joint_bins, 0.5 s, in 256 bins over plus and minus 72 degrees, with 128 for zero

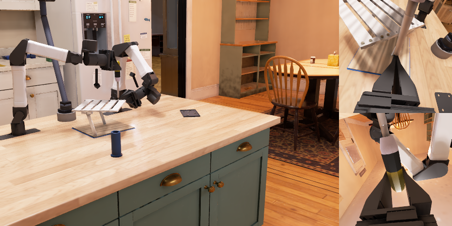R joints 57 3 104 -10 57 -4, 255 166 288, 0 100 -10, -100 0 0, 27. L joints -13 7 135 72 25 52, 256 172 130, -3 -93 -36, -100 3 -2, 1. Camera 1772 -1031 548, -67 70 -25, 72 69 0

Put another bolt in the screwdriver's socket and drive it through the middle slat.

128 128 128 129 128 128 59 128 127 128 128 127 129 42
